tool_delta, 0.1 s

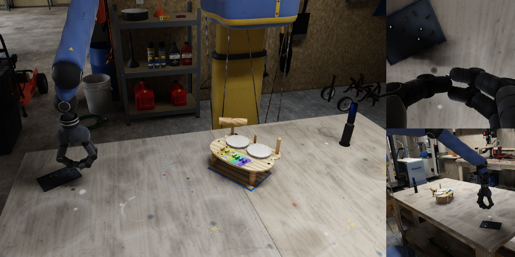R -422 704 945, 0 100 0, 97 0 24, 0, tips 0 -9 159, 15 8 161, -15 7 160. Base. Camera 793, 0 50 87, 100 0 0

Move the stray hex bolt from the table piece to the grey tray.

R510466504501500500500t500501499i500497499m500501500 B500500500
